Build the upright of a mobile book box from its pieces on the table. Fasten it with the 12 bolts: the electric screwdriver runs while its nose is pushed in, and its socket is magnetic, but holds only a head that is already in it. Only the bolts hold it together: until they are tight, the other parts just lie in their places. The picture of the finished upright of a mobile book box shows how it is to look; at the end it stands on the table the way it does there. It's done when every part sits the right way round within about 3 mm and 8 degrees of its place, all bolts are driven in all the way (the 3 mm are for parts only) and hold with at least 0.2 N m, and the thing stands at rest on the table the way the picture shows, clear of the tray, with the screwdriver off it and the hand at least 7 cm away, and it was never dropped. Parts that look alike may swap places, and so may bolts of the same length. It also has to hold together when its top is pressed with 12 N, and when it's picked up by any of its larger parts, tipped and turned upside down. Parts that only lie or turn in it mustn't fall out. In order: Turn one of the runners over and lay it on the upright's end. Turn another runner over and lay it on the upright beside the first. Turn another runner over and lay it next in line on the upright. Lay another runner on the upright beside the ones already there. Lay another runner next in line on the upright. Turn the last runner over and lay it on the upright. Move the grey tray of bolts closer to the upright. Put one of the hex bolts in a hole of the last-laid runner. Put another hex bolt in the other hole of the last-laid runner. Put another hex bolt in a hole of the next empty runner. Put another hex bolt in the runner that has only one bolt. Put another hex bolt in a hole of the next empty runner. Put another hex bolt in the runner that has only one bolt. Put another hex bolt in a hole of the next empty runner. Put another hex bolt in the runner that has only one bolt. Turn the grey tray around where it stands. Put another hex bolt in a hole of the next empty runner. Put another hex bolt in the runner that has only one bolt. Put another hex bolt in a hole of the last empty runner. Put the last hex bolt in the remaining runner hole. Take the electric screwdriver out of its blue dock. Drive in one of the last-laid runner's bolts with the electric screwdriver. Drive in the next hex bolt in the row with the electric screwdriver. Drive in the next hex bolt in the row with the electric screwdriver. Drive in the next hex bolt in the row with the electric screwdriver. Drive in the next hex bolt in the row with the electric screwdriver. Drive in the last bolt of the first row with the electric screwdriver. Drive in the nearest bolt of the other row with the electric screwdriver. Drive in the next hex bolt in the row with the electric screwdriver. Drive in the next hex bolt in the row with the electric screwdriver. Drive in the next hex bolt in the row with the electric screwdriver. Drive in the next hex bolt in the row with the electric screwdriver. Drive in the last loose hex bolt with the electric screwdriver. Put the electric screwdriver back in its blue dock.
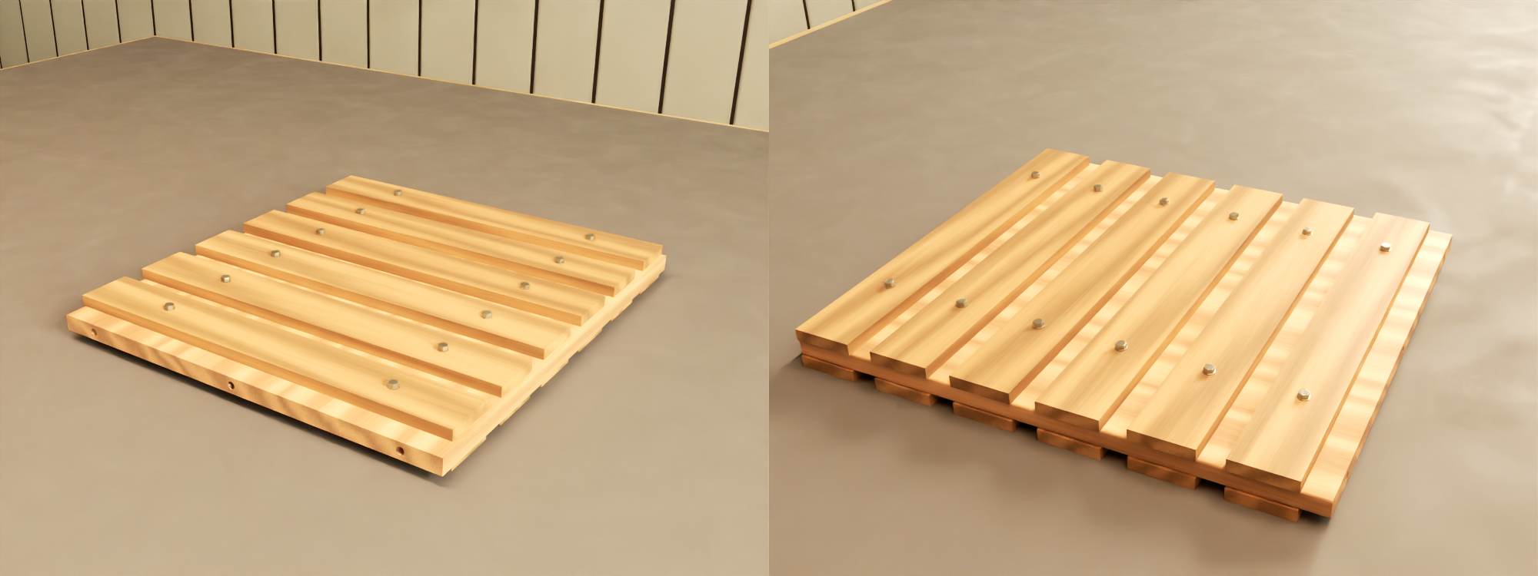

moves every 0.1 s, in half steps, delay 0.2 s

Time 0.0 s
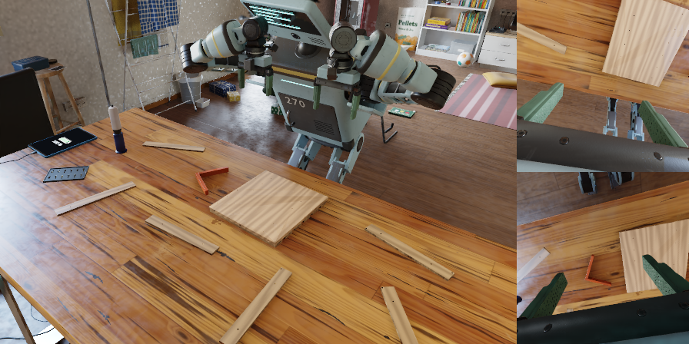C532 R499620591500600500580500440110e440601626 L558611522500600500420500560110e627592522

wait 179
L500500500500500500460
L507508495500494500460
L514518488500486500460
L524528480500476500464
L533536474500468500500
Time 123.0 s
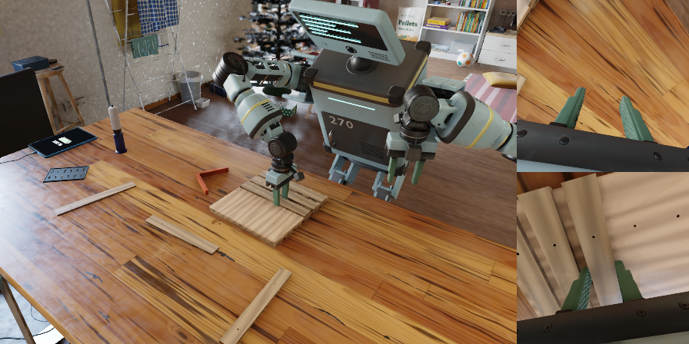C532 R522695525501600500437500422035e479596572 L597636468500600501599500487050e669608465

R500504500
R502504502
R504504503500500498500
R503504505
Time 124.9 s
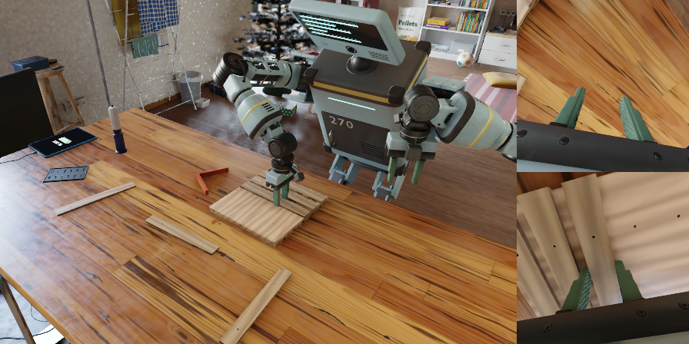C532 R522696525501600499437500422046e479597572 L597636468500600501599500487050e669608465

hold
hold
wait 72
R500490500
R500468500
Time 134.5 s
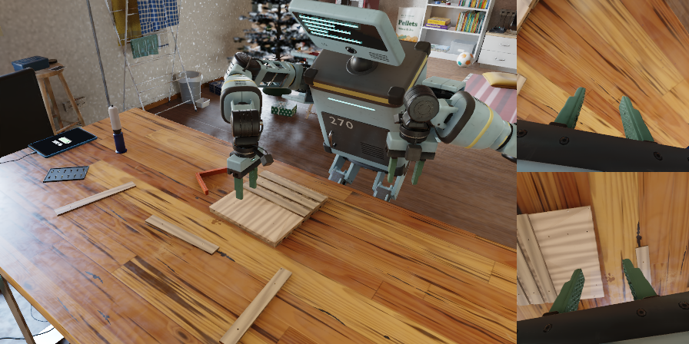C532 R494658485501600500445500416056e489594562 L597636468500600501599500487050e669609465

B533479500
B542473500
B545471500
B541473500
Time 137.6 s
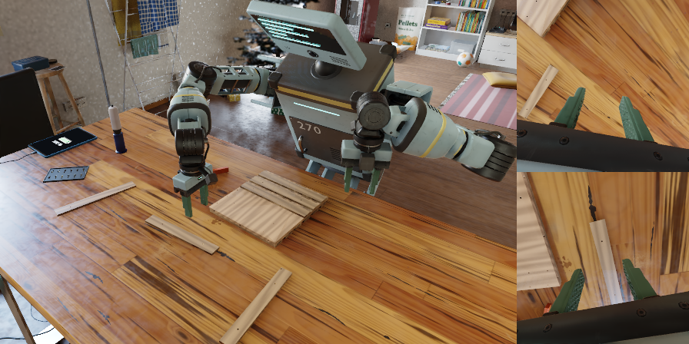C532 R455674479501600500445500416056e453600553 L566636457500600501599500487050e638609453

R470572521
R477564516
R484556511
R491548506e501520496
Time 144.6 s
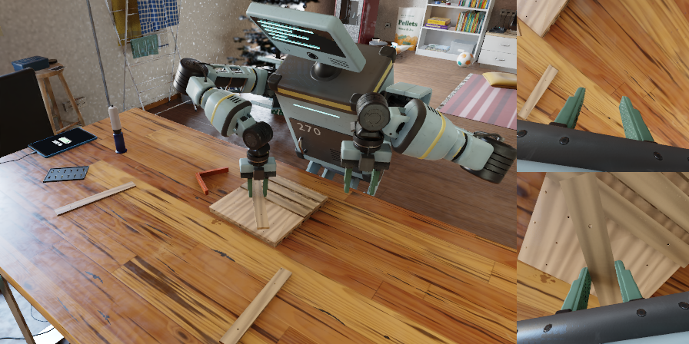C532 R504681516500600500599500517035e448597561 L566636457500600501599500487050e638608453

R531496518500464500500
R531496518500464500500
R531498518500462500500
R531498518500464500500
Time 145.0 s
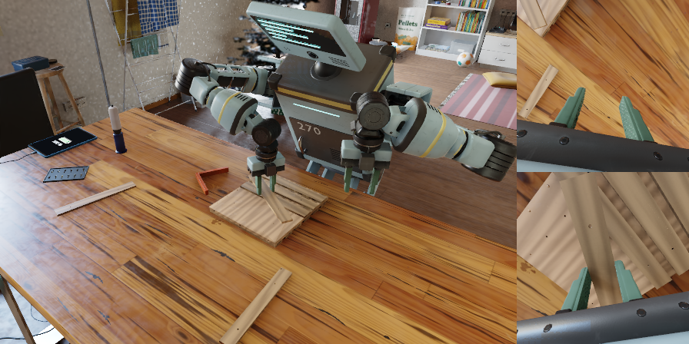C532 R510680520500600500590500543035e450597558 L566636457500600501599500487050e638609453

R531496518500464500500e515492485
R529496518502464500500
R526498515502468500500
R520500512500476498500
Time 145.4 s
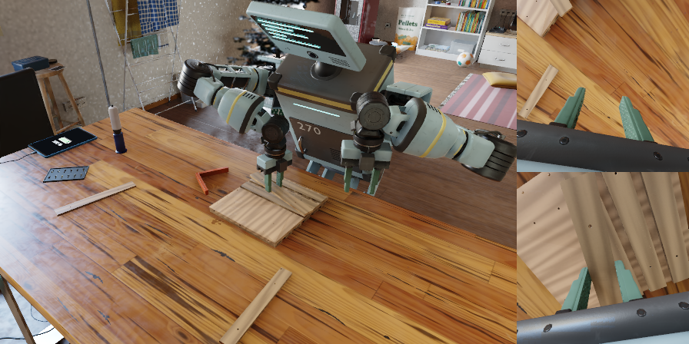C532 R517679524500600500575500566035e453596555 L566636457500600501599500487050e638608454

R513498507500486498500
R506498503500494500500
hold
hold
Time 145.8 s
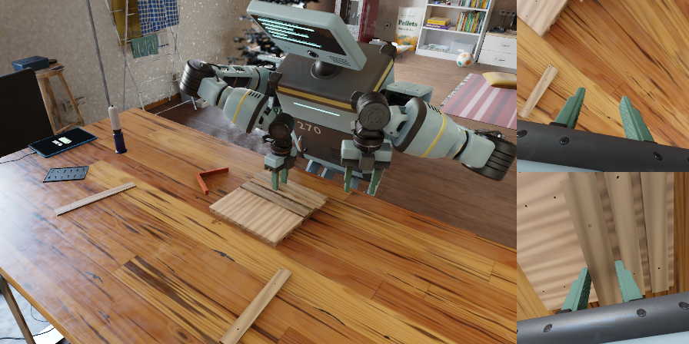C532 R521679526500600501564499577035e454597553 L566636457500600501599500487050e638608454

hold
hold
B503495500
B508488500
B514479500
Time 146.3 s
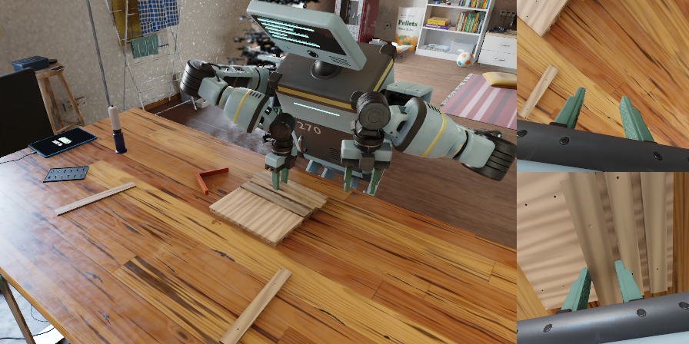C532 R520679526500600501564500577035e454596553 L566636457500600501599500487050e638608454

B518473500
B520471500
B519472500
B516476500
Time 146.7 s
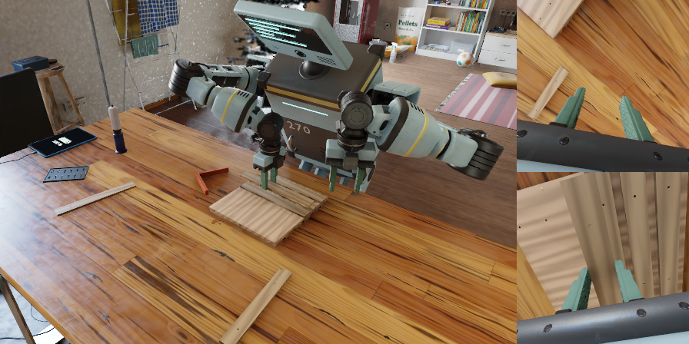C532 R507679527500600501564500577035e441596554 L552636458500600501599500487050e625608454

B511482500
B506491500
hold
hold
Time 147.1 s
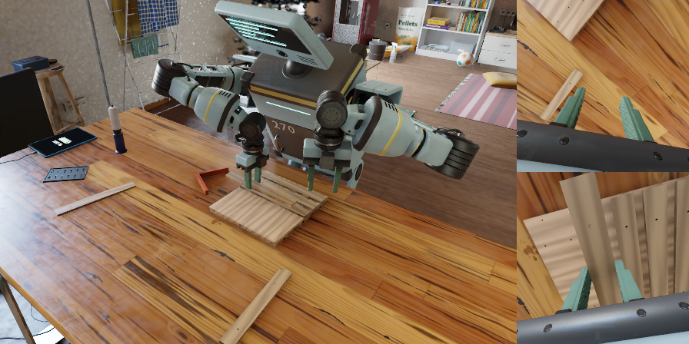C532 R497679527500600501564499577035e431596555 L542636458501600501599500487050e615608455

hold
hold
hold
hold
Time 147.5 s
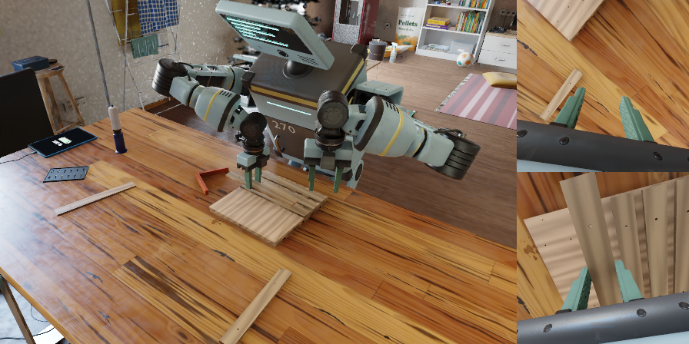C532 R498679527500600501564500577035e432596554 L543636458500600501599500487050e616608455

hold
hold
hold
hold
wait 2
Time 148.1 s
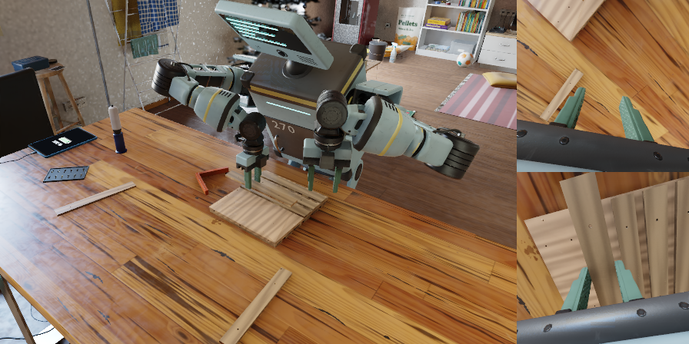C532 R498679527500600501564500577035e432596555 L543636458500600501599500487050e616608455

hold
R502510498
R510532492
R515548486
R517554487
R516550489
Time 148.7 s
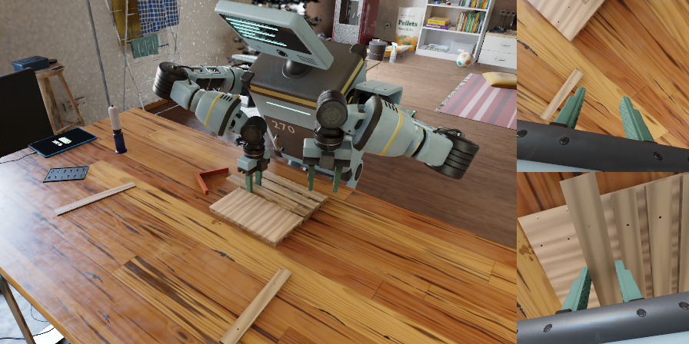C532 R500685526500600501564499577035e434601551 L543636458500600501599500487050e616608455

R509538494
R503526496
R500516500
R500510500
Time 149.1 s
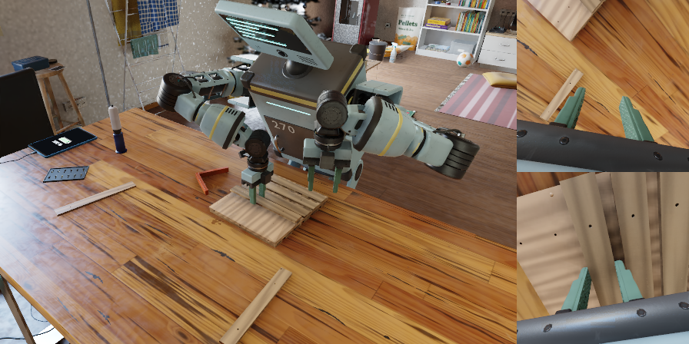C532 R502694524500600501564500577035e436607548 L543636458500600501599500487050e616608455

R500506500
R500504500
R496504497
hold
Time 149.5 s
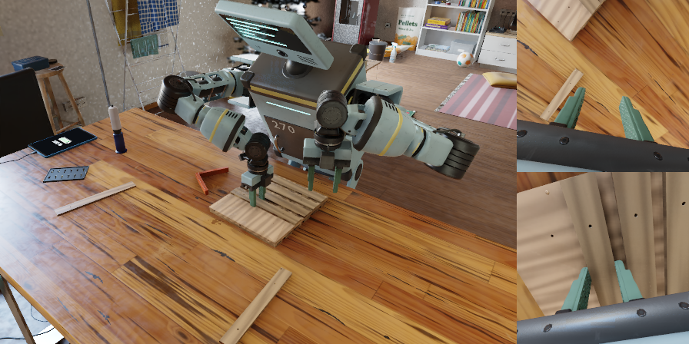C532 R502695524500600501564500577035e436608547 L543636458500600501599500487050e616608455

R498502500
R500502502498500502500
R501502504e505492497
hold
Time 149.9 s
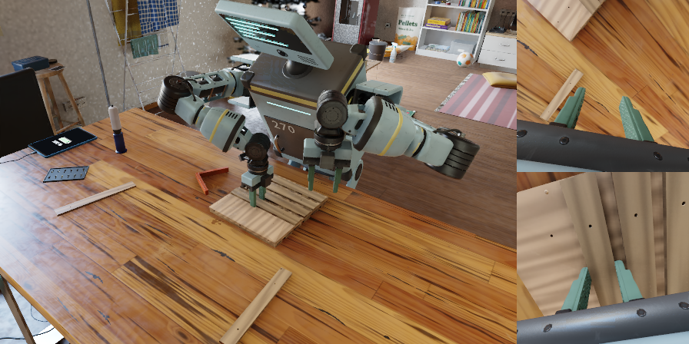C532 R502696524500600500563500577035e436608547 L543636458500600501599500487050e616608455

R500502502
R498502500
hold
R498504500
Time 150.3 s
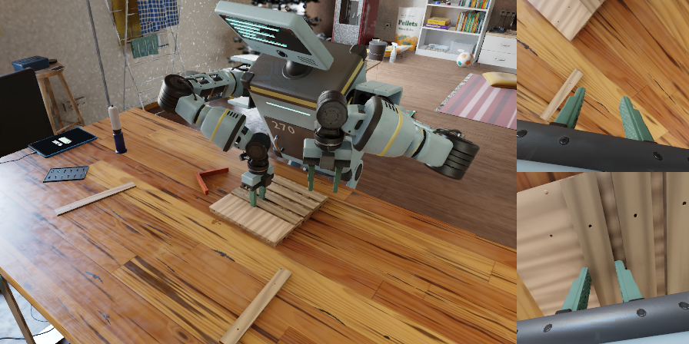C532 R502696524500600500563500577035e437607547 L543636458500600501599500487050e616608455

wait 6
R498504500500500500514
R498504500500500500506
hold
hold
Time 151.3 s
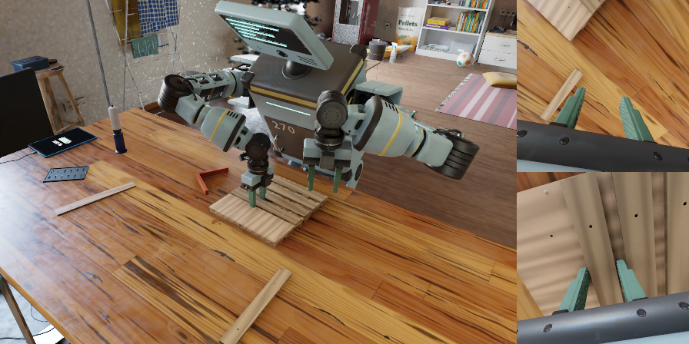C532 R502696524499600500563500577049e437607547 L543636458500600501599500487050e616608455

hold
hold
hold
hold
hold
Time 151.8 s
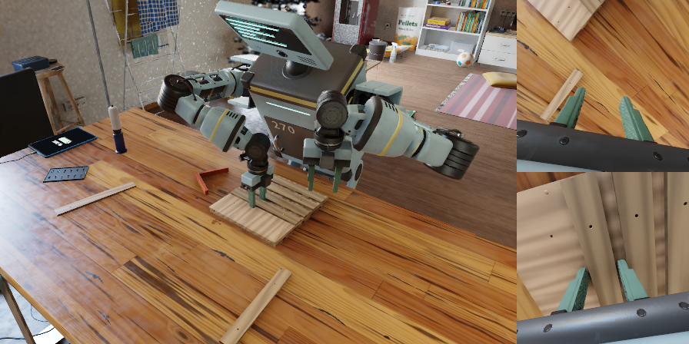C532 R502696524500600500563500577042e436607547 L543636458500600501599500487050e616608455

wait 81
R500490500
R498468500
R487444502500502500514
R468430506
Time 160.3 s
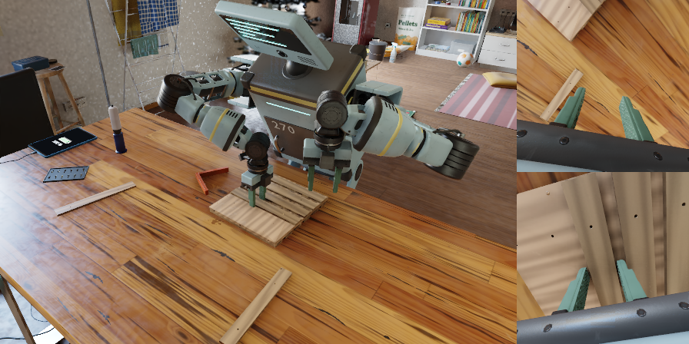C532 R502693524500600500563500577041e436605548 L543636458500600501599500487050e616608455

R455438512500510500500
R451462511500524500500
R442480514500534500500e462482552
R424484516502538500500 Le500498500
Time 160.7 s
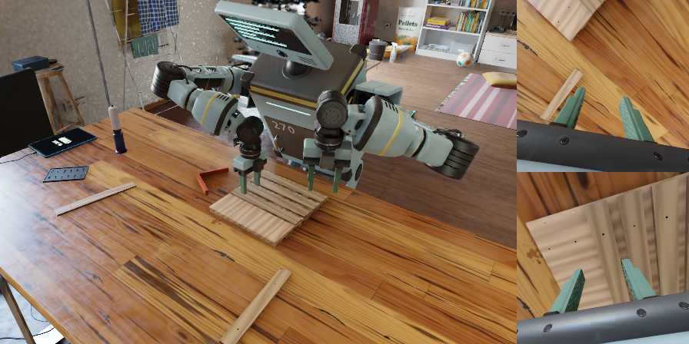C532 R493681526500600500570500571055e429598557 L543636458500600501599500487050e616608455

R413484518500536500500
R408486521500536500500
R408480521500538500500e461490590
R410482522502536500500
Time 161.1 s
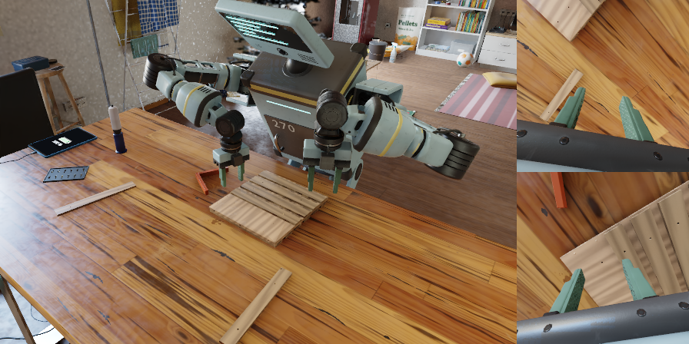C532 R473677530500600500589500546055e418596574 L543636458500600501599500487050e616608455

R408482521502536500500
R406482521500536500500
R406484521500538502500e484500583
R409482519500538502500
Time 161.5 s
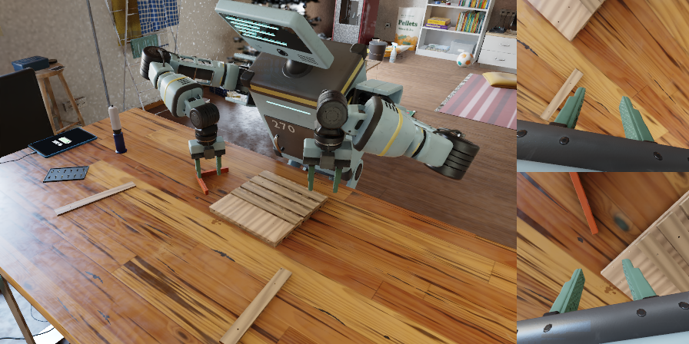C532 R455673535501600500597499523055e411596594 L543636458500600501599500487050e616608455

R411482520502536500500
R409482519502536500500
R406484521500536502500e498506557
R408482521500536502500e498514553
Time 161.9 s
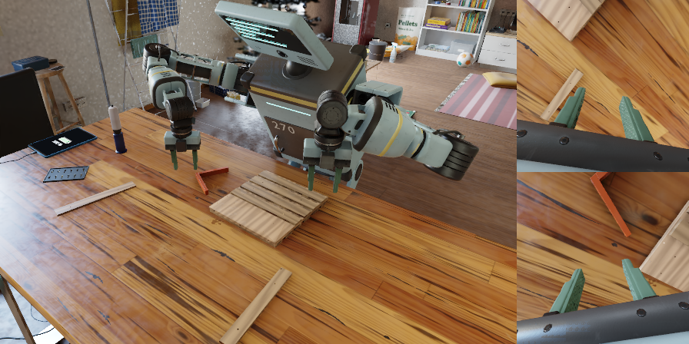C532 R435669539501600500600499495055e410598610 L543636458500600501599500487050e615609455

R408482521500536500500
R410484522502536500500
R409480518500536502500
R409482519500538502500
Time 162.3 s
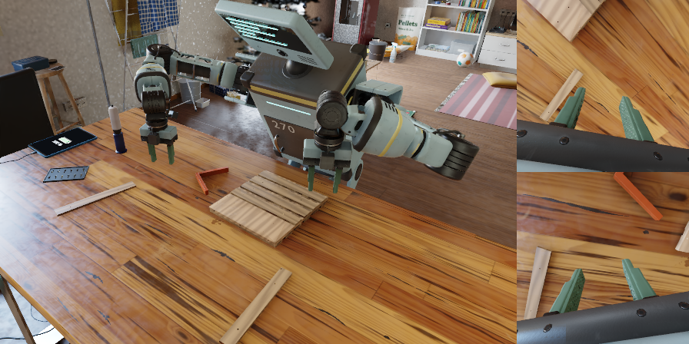C532 R413665544500600500594500465055e409601620 L543636458500600501599500487050e616609455

R408482521500538500500
R408482521500536500500
R409482519502536502500
R413484520502534502500
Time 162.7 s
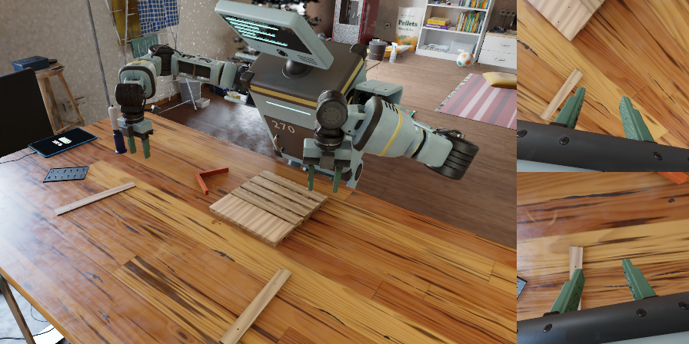C532 R396661548501600500582499443055e410602624 L543636458500600501599500487050e616609455

R426486517500530500500
R442490514500524500500e500492492
R464492507500514502500
R483496503500506502500
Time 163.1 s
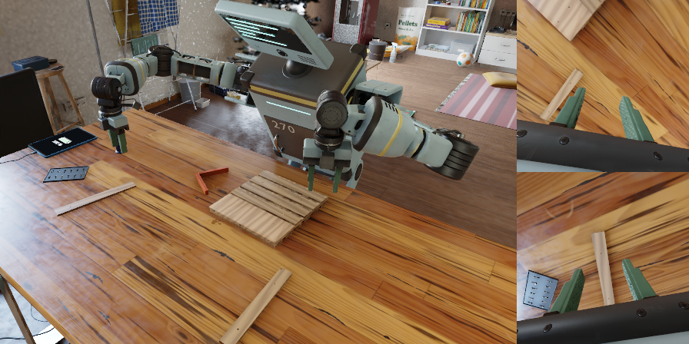C532 R379658552501600500567500426055e410602623 L543636458500600501599500487050e616608455

hold
hold
hold
hold
hold
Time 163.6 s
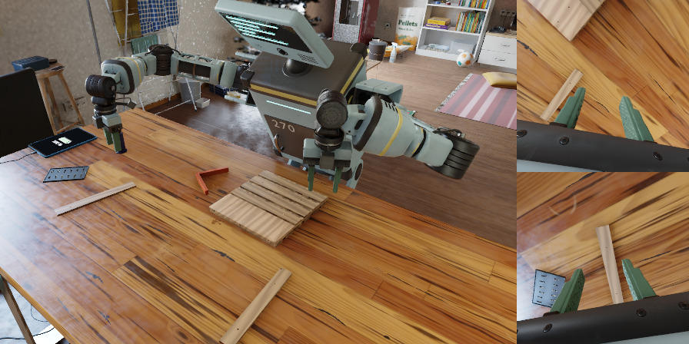C532 R377658552500600500565500424055e410602622 L543636458500600501599500487050e616608455

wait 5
R495514495
R486532487
R477554479
R470568474
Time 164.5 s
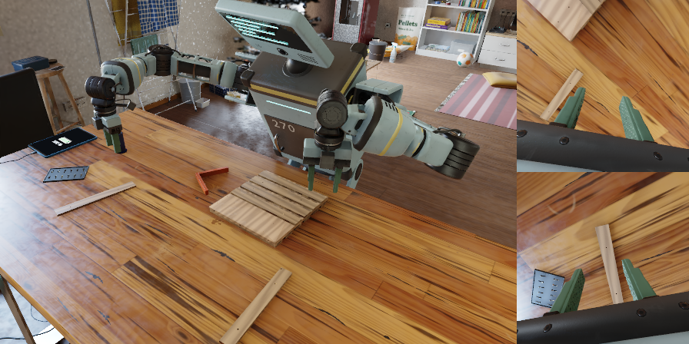C532 R376661551500600500565500424055e409602620 L543636458500600501599500487050e616608455

R467578469
R469582470
R473578472
R476570475500502502500e499524451
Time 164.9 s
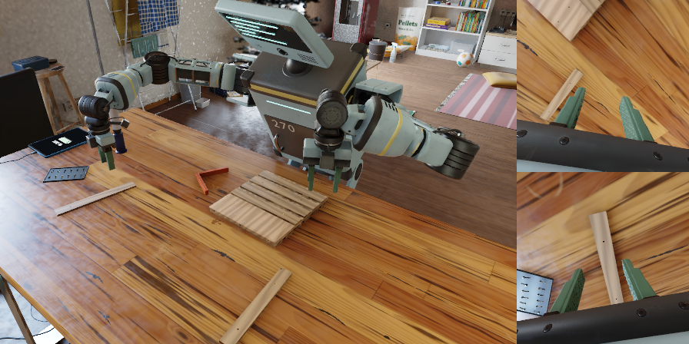C532 R370677545501600500565500424055e408608610 L543636458500600501599500487050e616608455

R483560481
R488552488
R493546495
R496546497
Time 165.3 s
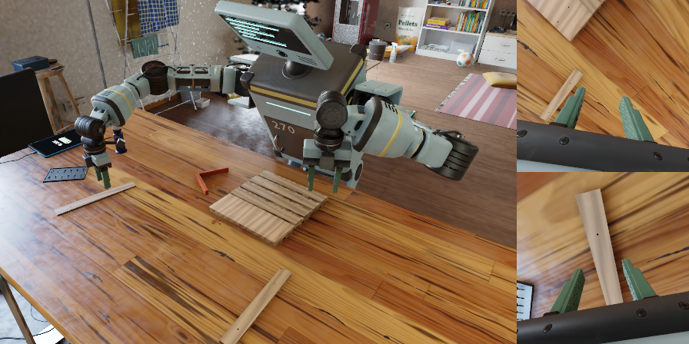C532 R366691541500600500565500424055e408614601 L543636458500600501599500487050e615609455

R498536500
R500524500
R500514500
R500510500
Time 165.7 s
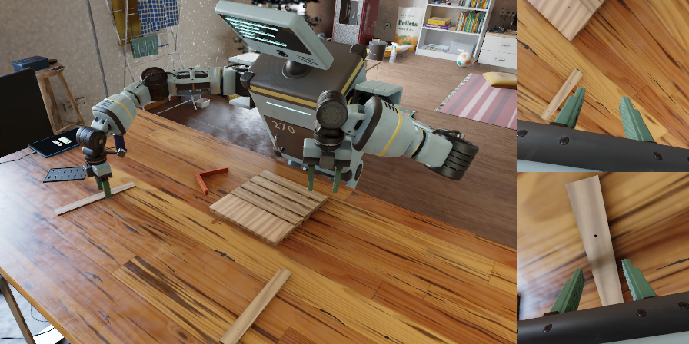C532 R365699540500600500565500424055e408618599 L543636458500600501599500487050e615609455

hold
hold
hold
hold
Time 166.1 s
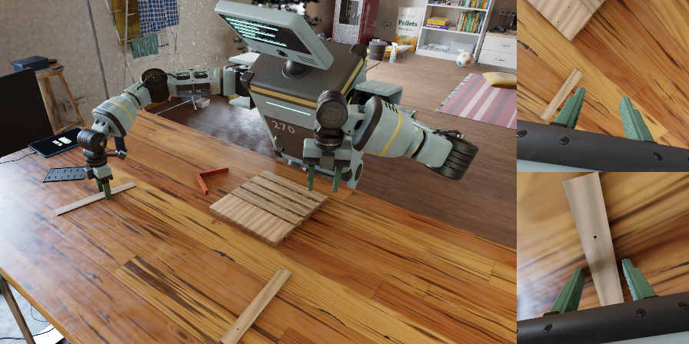C532 R365700540500600500565500424055e408618599 L543636458500600501599500487050e615609455

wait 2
R500500500500500500460
R500500500500500500460
R500500500500500500460
R500500500500500500490
R500500500500500500490
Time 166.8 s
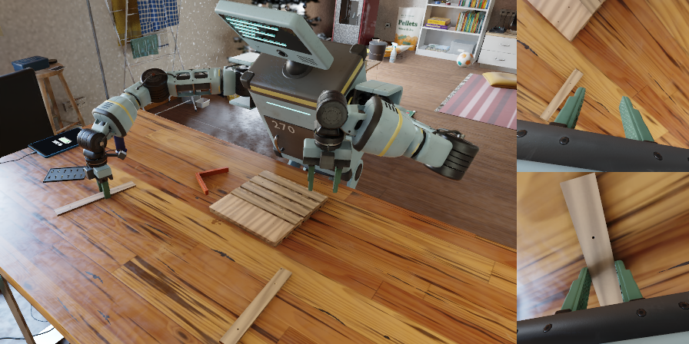C532 R365700540500600500565500424035e408618599 L543636458500600501599500487050e615609455

R500500500500500500490
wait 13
R500494500
R500472500
R507450497
R528436493500502500500
R551440489500508500500
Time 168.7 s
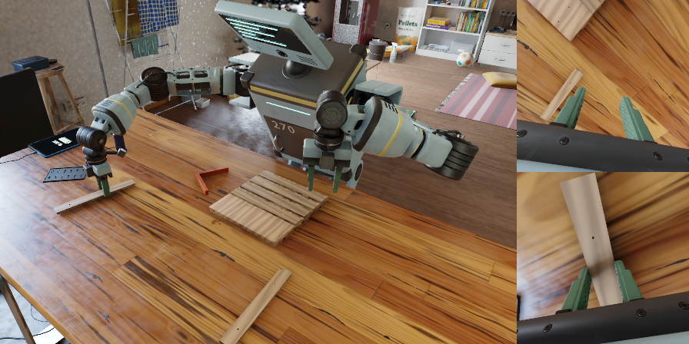C532 R366694540500600500565500424035e408616600 L543636458500600501599500487050e615609455

R568460482500520500500e500466520
R581484479500528498500
R592494475500530498500
R601496472500530498500
